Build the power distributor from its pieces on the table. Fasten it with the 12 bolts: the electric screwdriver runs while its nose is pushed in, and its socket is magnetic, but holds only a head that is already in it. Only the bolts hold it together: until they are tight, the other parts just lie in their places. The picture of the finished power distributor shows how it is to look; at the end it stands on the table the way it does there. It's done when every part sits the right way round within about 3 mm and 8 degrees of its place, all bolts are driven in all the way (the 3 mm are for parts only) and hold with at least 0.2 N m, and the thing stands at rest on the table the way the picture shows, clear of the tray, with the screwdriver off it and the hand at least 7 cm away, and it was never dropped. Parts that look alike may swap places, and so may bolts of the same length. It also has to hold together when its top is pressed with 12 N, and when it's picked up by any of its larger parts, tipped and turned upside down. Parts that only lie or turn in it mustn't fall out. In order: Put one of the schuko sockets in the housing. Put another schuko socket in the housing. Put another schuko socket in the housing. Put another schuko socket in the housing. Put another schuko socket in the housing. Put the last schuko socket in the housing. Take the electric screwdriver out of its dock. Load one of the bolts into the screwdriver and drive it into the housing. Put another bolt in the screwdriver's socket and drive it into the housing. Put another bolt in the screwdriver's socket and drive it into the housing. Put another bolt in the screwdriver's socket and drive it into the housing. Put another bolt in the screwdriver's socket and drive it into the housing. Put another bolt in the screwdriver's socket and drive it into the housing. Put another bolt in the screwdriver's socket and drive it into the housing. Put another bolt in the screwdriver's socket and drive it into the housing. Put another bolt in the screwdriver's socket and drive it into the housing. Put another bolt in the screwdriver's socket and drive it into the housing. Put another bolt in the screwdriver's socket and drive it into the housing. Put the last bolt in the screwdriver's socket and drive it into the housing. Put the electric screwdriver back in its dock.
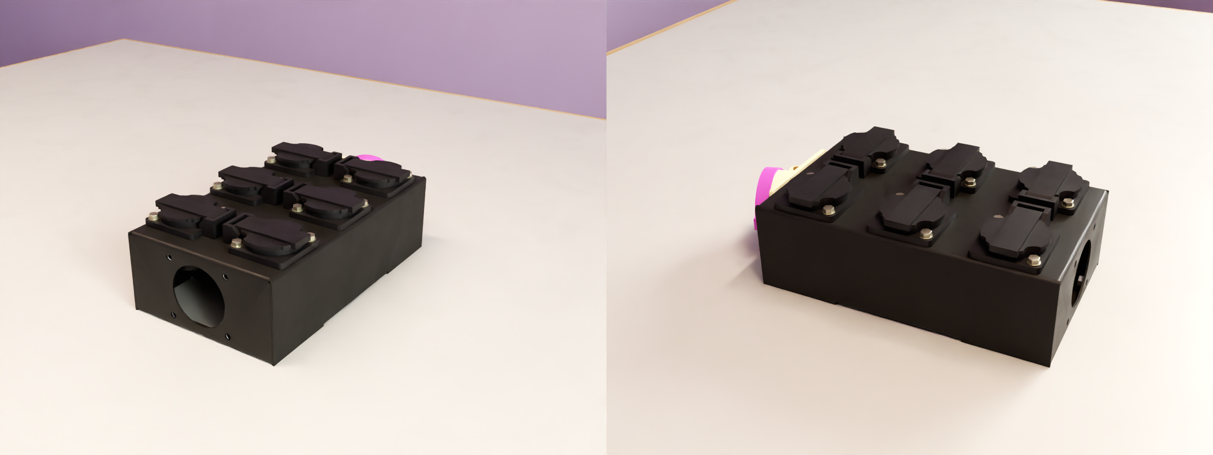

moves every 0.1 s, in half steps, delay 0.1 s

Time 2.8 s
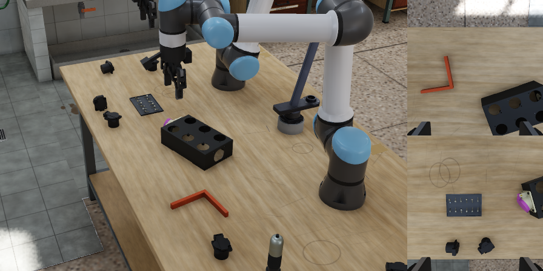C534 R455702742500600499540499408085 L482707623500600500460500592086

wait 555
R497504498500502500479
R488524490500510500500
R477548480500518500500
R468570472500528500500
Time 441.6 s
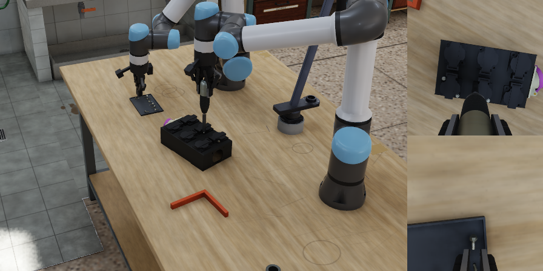C534 R442787763495599513467487593010 L507735673500600498423501563034

L500510500
hold
hold
L500510500
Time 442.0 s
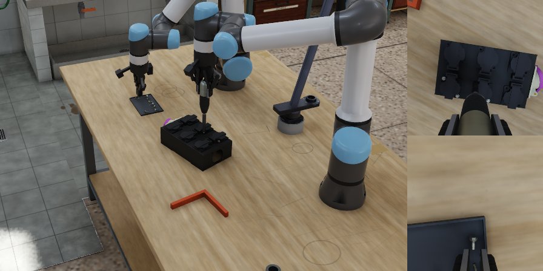C534 R442787763495599513467487593010 L507735673500600498423501563034

hold
L503510499
L503510499
hold
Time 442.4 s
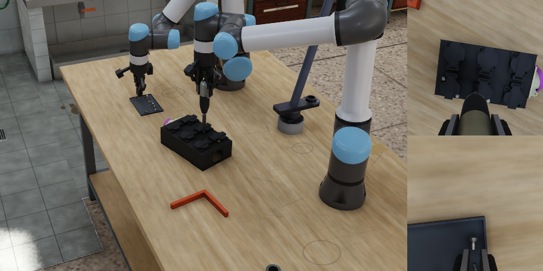C534 R442787763495599513467487593010 L507735673500600498423501563034

L500510500
hold
L500512500
hold
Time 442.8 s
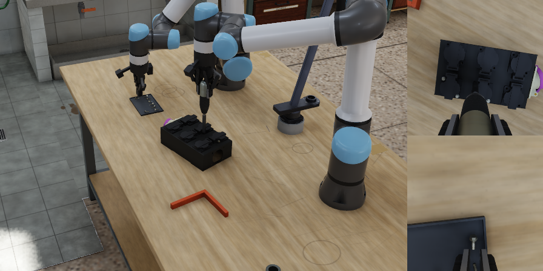C534 R442787763495599513467487593010 L507735673500600498423501563034

hold
hold
hold
hold
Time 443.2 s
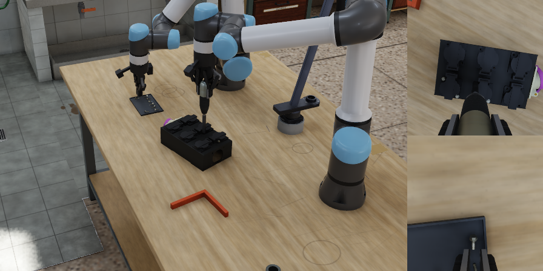C534 R442787763495599513467487593010 L507736673500600498423501563034

hold
hold
hold
hold
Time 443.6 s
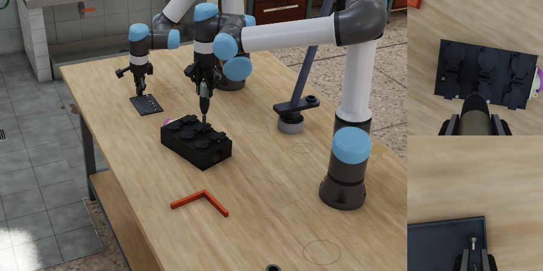C534 R442787763495599513467487593010 L507736673500600498422501563034

hold
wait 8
L502504501
L502496501
L500480500
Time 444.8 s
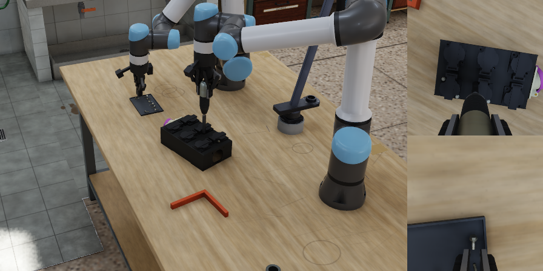C534 R442787763495599513467487593010 L507735673500600498423501563034

L501466503
L495452523500496500500
L487450549500492500500
L480464571500490500500
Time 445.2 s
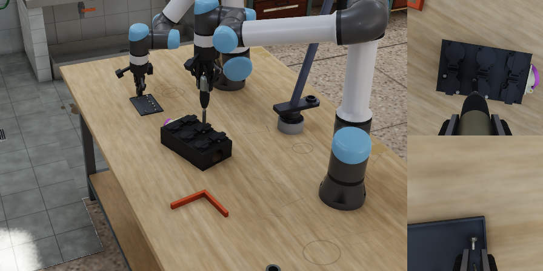C534 R442787763495599513467487593010 L506728677500600498421501562034

L476474587500486500500
L475482593500486500500
L476482595502486501500
L476482592502484501500
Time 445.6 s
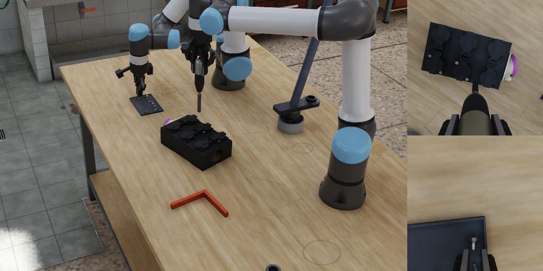C534 R442787763495599513467486593010 L501722696500600498416501554034

L476482587503486499500
L480486571501490498500
L489490543500492500500
L496494521502496501500
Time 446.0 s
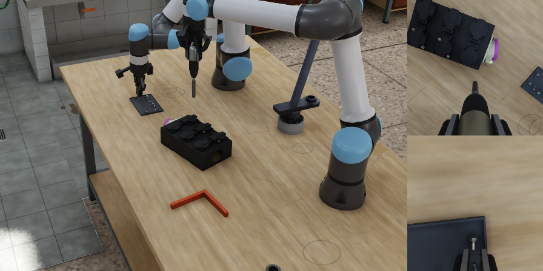C534 R442787763495599513467486593010 L497719712501600498411502545034

L498496506
hold
hold
hold
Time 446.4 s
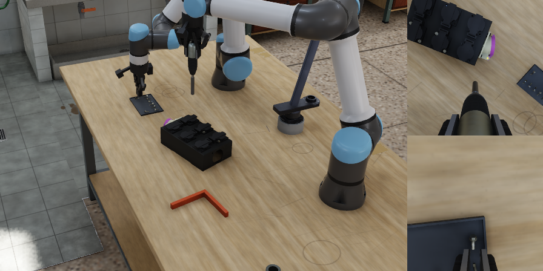C534 R442787763495599513467487593010 L496719714500600498410501545034

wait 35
R500504500
R499506497
R499510497
R498510499500502500500
